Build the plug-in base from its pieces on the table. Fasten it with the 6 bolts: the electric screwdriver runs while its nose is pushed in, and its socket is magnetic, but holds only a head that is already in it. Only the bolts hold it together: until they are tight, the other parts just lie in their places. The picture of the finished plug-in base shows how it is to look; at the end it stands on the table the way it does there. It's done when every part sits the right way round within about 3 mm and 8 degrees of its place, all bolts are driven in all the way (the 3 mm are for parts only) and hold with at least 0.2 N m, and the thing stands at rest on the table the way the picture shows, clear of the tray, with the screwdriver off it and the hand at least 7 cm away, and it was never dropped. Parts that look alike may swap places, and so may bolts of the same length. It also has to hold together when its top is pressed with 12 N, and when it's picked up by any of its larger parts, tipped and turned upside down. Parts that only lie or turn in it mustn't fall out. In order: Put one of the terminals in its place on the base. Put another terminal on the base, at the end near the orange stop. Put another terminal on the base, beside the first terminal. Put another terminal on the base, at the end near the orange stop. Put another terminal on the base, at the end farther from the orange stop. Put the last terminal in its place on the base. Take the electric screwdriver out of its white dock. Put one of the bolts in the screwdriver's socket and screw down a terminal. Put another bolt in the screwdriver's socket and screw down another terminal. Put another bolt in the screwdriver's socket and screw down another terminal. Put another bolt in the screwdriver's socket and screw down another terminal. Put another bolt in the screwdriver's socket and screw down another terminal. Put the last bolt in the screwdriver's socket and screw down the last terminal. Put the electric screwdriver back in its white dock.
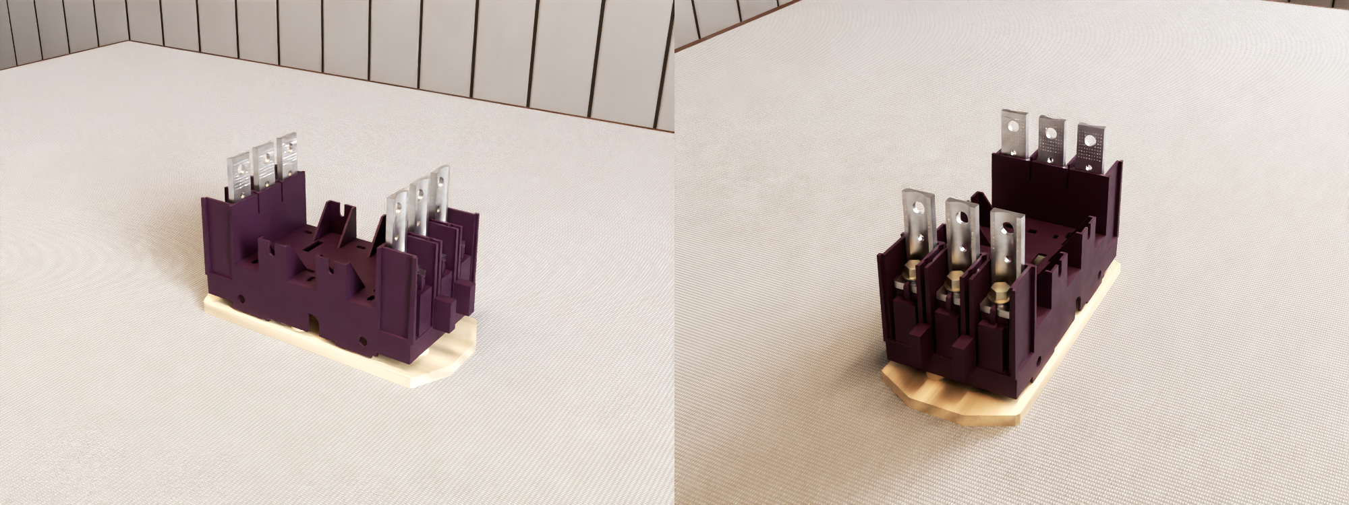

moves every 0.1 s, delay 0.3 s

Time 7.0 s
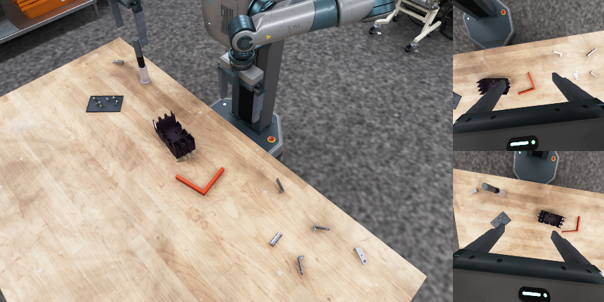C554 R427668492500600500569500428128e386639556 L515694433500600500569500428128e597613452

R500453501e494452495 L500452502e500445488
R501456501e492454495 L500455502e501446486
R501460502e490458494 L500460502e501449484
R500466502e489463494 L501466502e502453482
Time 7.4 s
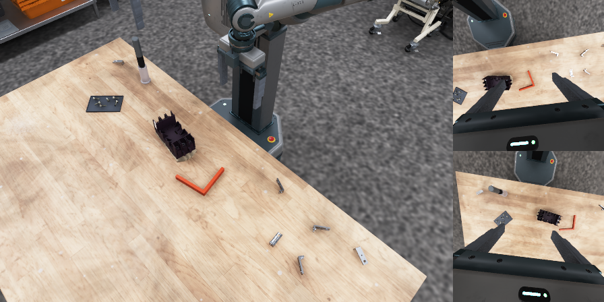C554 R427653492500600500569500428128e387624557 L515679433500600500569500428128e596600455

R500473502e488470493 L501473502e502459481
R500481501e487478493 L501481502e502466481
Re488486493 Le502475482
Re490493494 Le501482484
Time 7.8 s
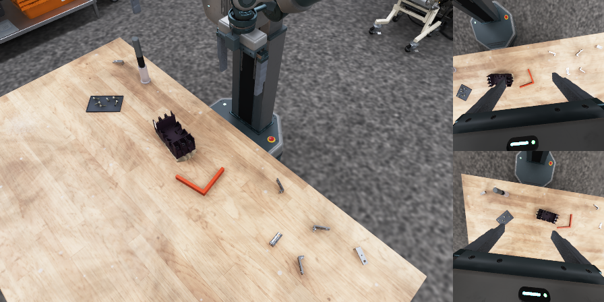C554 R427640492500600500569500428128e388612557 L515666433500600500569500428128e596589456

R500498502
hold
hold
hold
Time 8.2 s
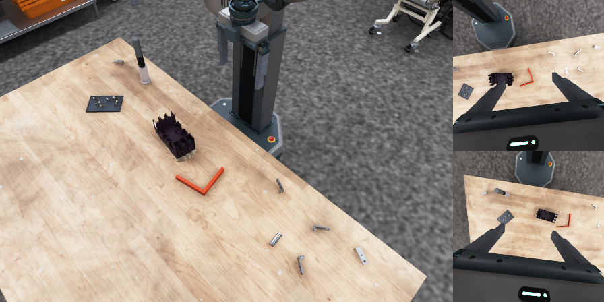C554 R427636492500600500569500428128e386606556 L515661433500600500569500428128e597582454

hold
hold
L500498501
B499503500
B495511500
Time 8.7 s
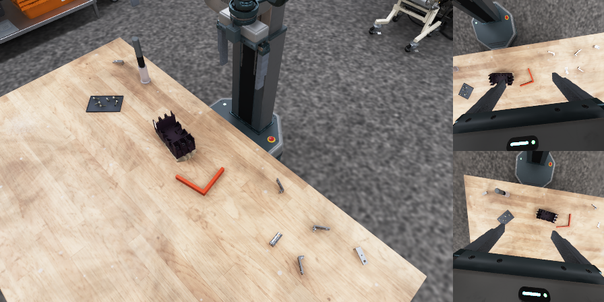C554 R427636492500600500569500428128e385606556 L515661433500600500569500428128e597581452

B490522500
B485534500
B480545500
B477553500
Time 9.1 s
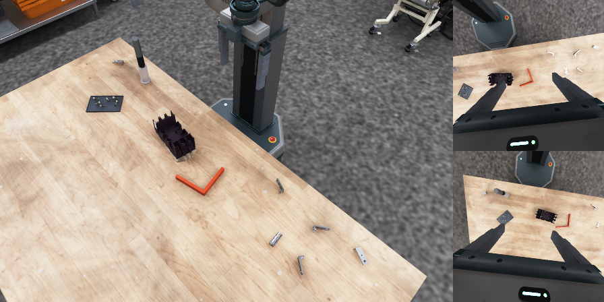C554 R428636492501600500569500428128e387606555 L516661432500600500569500428128e599581452

B474558499
B473561499
B473561499
B475558500
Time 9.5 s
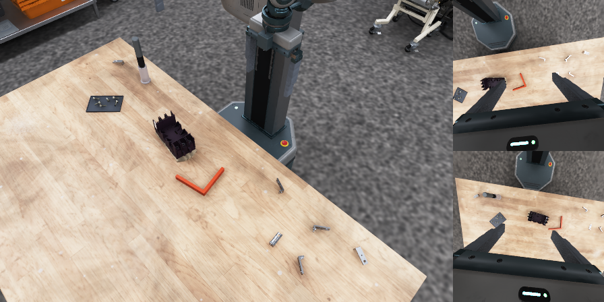C554 R449635483500600500569500428128e404606548 L537661424500600500569500428128e616581445

B477553500
B480545500
B484536500
B489525500
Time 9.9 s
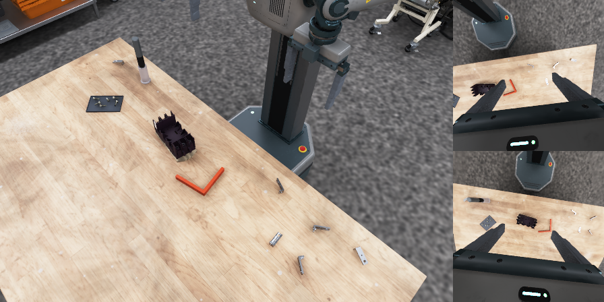C554 R474635473500600501569501428128e429606538 L562661413500600500569501428128e641581434

B495513500
hold
hold
hold
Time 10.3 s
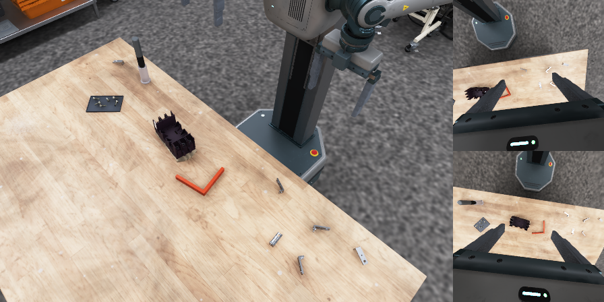C554 R488635467500600501569501428128e445606532 L576661408499600500569501428128e656580427

hold
hold
hold
hold
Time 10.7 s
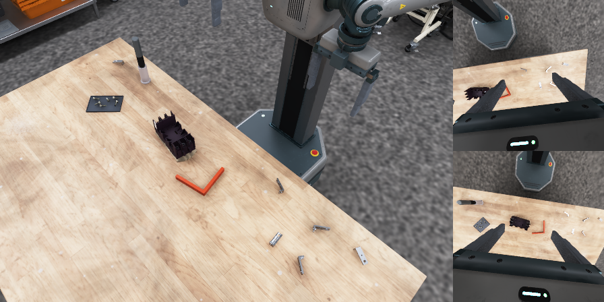C554 R486636468500600500569500428128e446606531 L574661408500600500569500428128e657580427

hold
hold
hold
hold
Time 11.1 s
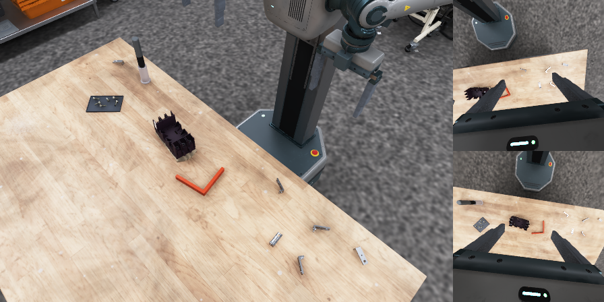C554 R488635467500600501569500428128e446606530 L576661408500600500569500428128e658581427

hold
hold
hold
hold
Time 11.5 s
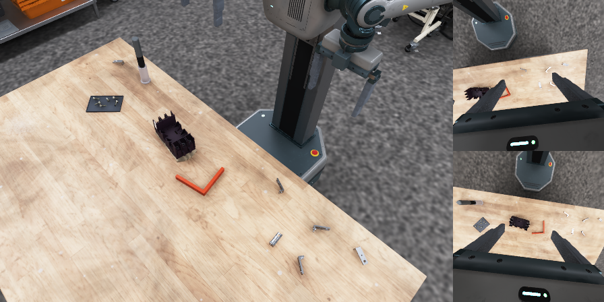C554 R487636467500600500569500428128e446606531 L575661408500600500569500428128e658580427

hold
hold
L501499501
L503499500500498500500
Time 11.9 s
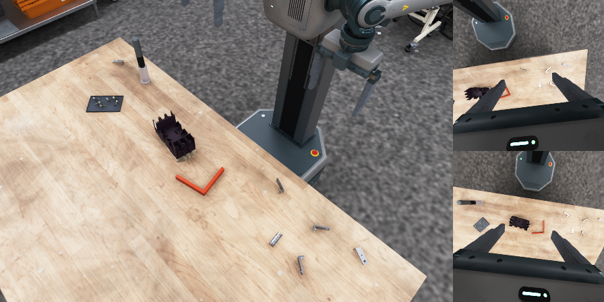C554 R487636467500600500569500428128e446606531 L575661408500600500569500428128e658580427

L505500499500497501500
L508500497500495501500
L511501496500493501500
L513502494500492501500
L515503493500490502500e514508503
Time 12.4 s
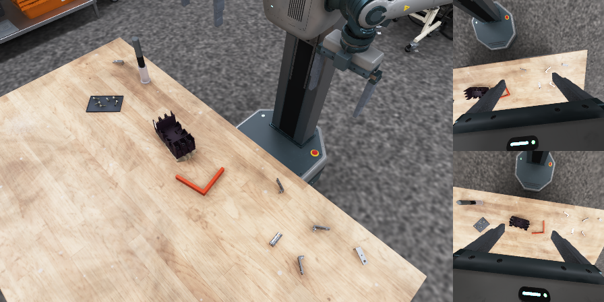C554 R487636467500600501569500428128e446606531 L576661407500600500570500429128e658581427

L517505492500488502500
L519506491500487503500
L522507491500485503500
L523509491501484503500
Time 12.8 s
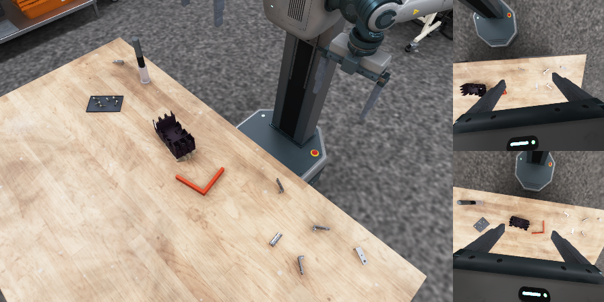C554 R487636467500600500569500428128e446606531 L580662405498600501576502435128e662583427

L524512491502483503500
L523515492502483503500
L522517492503482503500
L521520494503482504500
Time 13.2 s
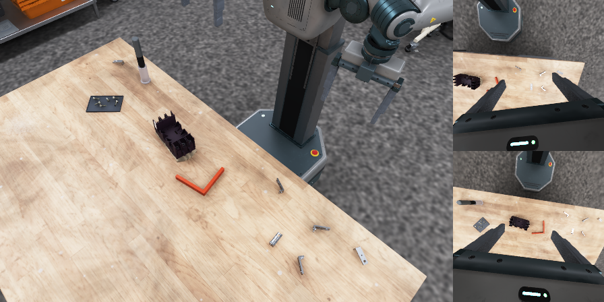C554 R487636467500600500569500428128e446606531 L586665402494600500585505447128e670589429

L520523495504481504500e522531501
L518526496505481504500e521535499
L515528498506481503500e519538497
L512530499506481503500e516540495
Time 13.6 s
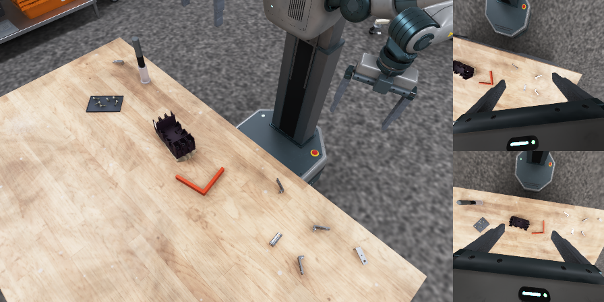C554 R487636467500600500569500428128e446606531 L593670399490599502593510465128e678597430

L507532501507482503500e513543493
L503534502507483503500e510545491
L498536504508484503500e506547489
L493536505508485502500e502547487
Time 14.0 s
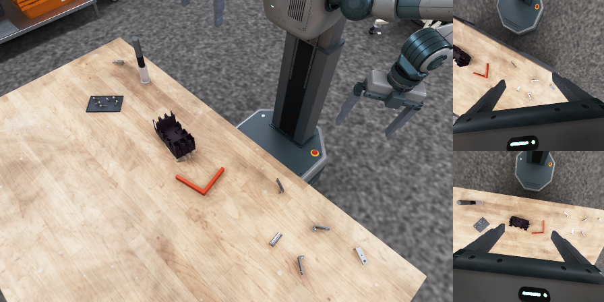C554 R487636467500600500569500428128e446606531 L598679397485599506598516485128e685608430

L488536507508485501500e498548484
L484536508508486501500e494547482
L479534510508488500500e490545481
L475533511507489500500
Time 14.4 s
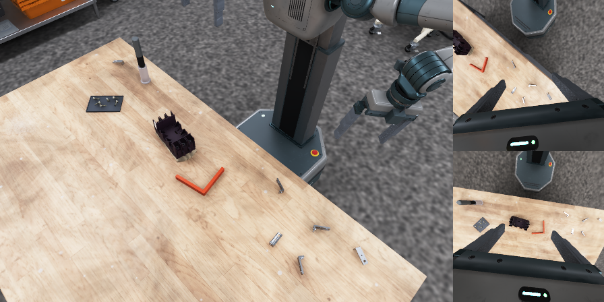C554 R487636467500600500569500428128e446606531 L598690398479597511598520505128e688621428

L472531512506490499500
L470528512506491498500
L468526512505492498500
L467524513504493497500e471531476
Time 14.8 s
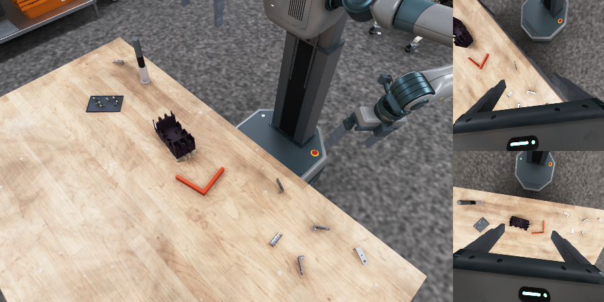C554 R487636467500600501569500428128e446606531 L593701400477596516596520521128e686635423

Re501501498 L467521512503494496500e469524476
L467518512502494496500
L467515512501495495500e464512476
L464511511500495494500
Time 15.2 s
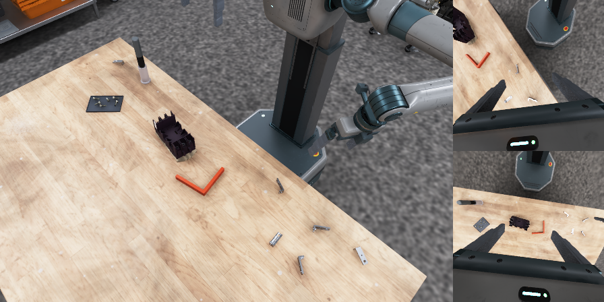C554 R487636467500600500569500428128e446606531 L583710403477595520594516531128e679645416

L466510510499495493500e458502475
L471509508498496494500e462499478
L474506506497496494500e465494481
L477504505496497494500e466493483
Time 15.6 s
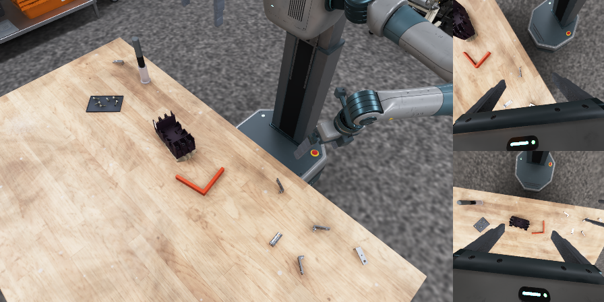C554 R487635467500600500569500428128e446606531 L573716406481596521593511536128e669650410

Re501501498 L479501503495497494500e466490484
L481502502494496494500e468488486
Re502505498 L483501500494496495500e470488487
L486498499494497495500
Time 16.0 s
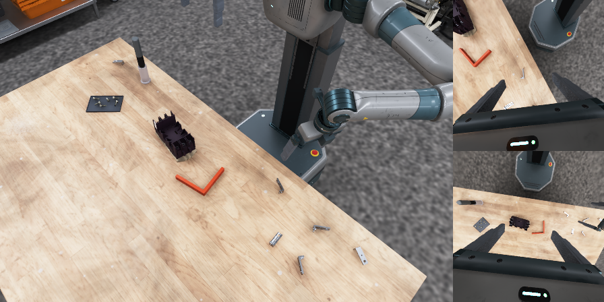C554 R487635467500600501569500428128e446606531 L564719408487597518592505540128e658649403

L488498499494497495500e475486491
Re502502499 L490497498494497496500
L491497498494497496500e478483493
Re502504499 L493498497494498496500
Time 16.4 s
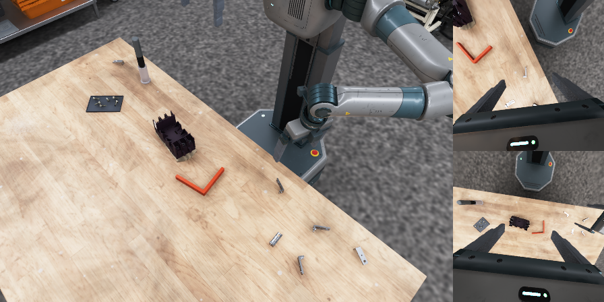C554 R487636467500600501569500428128e446606531 L559720408492599512590502543128e649646399

L494495496495498497500e482482495
Re502504499 L496497497495498497500
L497496497496498498500e488485497
Re502504499 L498498499
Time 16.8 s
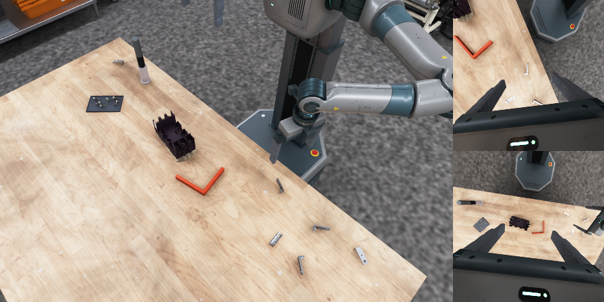C554 R487635467500600501569500428128e446605531 L556719407497600506589500546128e642642397

L498497499498499499500e492489499
hold
L499497500
hold
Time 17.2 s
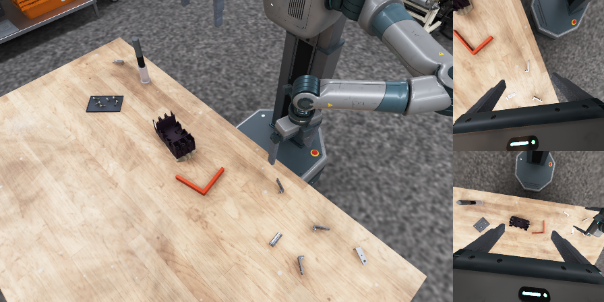C554 R487635467500600501569500428128e446605531 L555718405499600501588500548128e639639396

hold
hold
hold
hold
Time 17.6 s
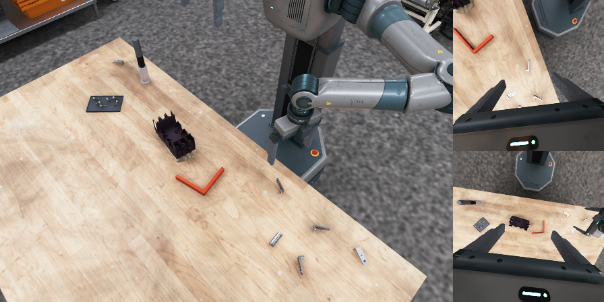C554 R487635467500600500569500428128e446606531 L554718405500600500588500548128e638637396

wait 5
L500499502499500500460
L500502502499500500460
L500507502499500500460
L500517502500501500462
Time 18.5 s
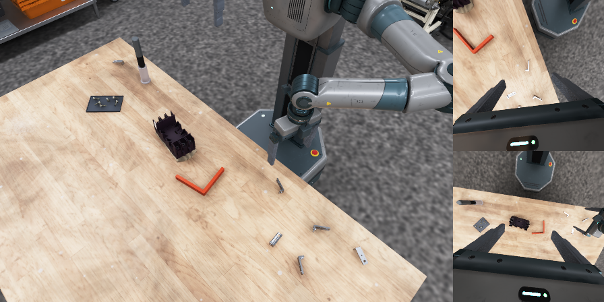C554 R487636467500600501569500428128e446606531 L554718405500600500588500548124e638637396

L500527502500502500500
L500540502500503500500
L500550502500504500500
L500558502500504500500e488522497
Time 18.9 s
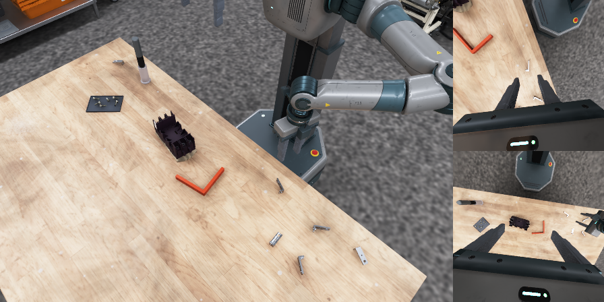C554 R487636467500600500569500428128e446606531 L554721405500600500588500548050e638638396

L501561502499505500500
L501559502
L501554502499504501500
L501546502
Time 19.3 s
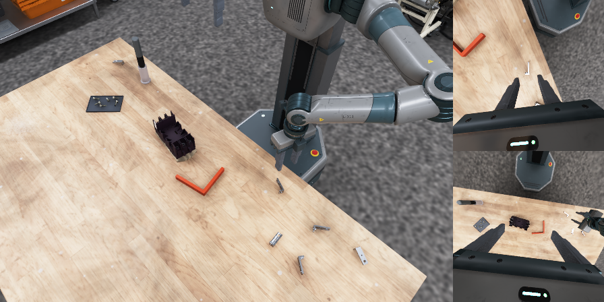C554 R487635467500600500569500428128e446606531 L554737405500600500590500545050e635644395

L500537502
L500527501
L500518501e492507499
L500511500
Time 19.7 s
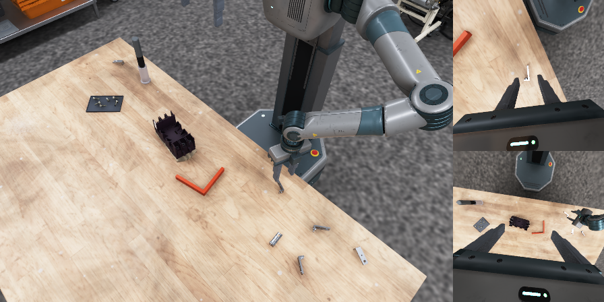C554 R487636467500600500569500428128e446606531 L554754406500600500591500541050e632651395

hold
L500501501500500500500
hold
hold
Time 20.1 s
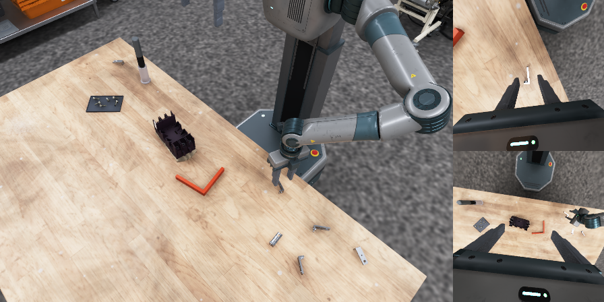C554 R487636467500600501569500428128e446606531 L554760405500600500591500541050e630654395

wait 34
L500502501500501500500
L500505500500502500500
L501512500500503500500
L501517499500504500500
L501520499499504500500
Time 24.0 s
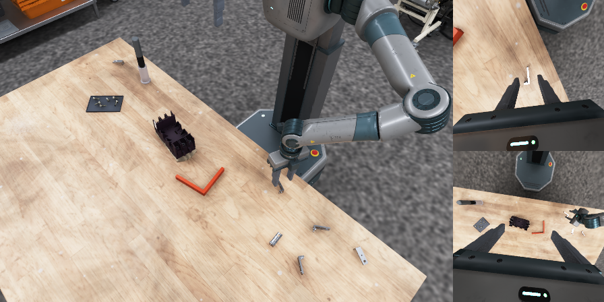C554 R487636467500600500569500428128e447607531 L554761405500600500591500541050e630654395

L501519499499503500500
L500516500
L500511501
hold
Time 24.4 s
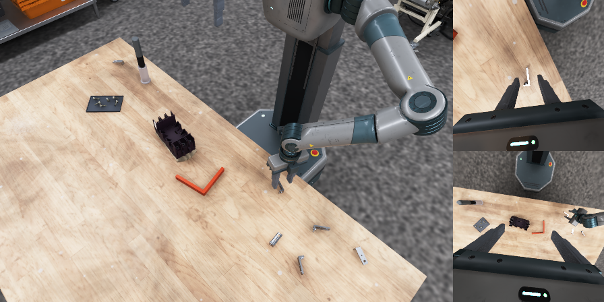C554 R487636467500600500569500428128e447607531 L555766405500600500593500537050e628657395

L500503502
hold
hold
hold
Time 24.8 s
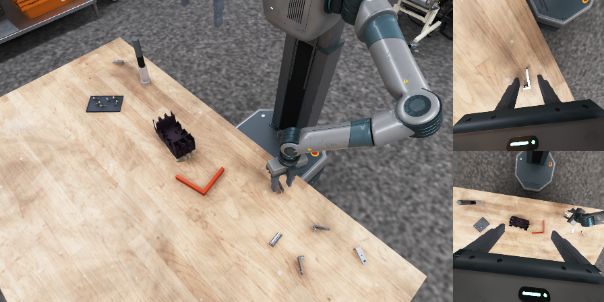C554 R487636467500600500569500428128e447607531 L555770405500600499593500536050e627659395

L500498501500500500460
L500498501500500500460
L500498501500500500460
L500499501500500500479
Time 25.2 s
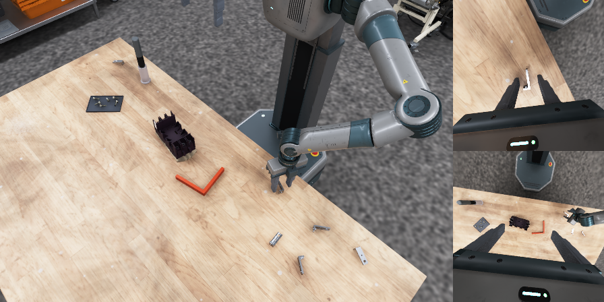C554 R487636467500600500569500428128e447607531 L555771405500600499593500536050e627659395

hold
hold
hold
hold
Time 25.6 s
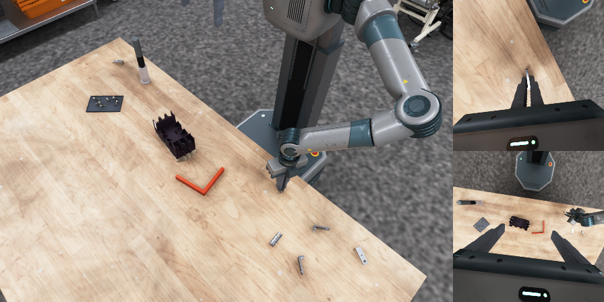C554 R487636467500600500569500428128e447607531 L555771405500600500593500536004e627659395

hold
hold
hold
hold
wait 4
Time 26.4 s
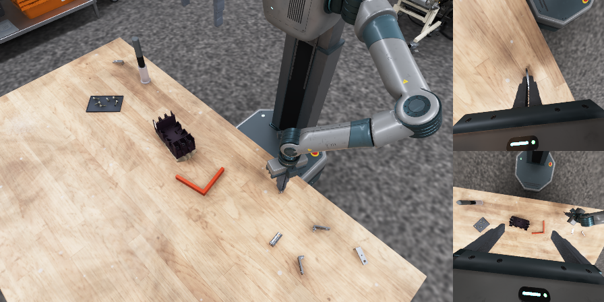C554 R487636467500600501569500428128e447607531 L555771405500600500593500536004e627659395

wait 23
R500499502500500500460
R500502502499499500460e498498502 L500496501
R499507501498498500460e496498505 L500491501
R498516500497494500460e492498512 L499481502
R495527499495491501460e489498519 L497470503501500500500
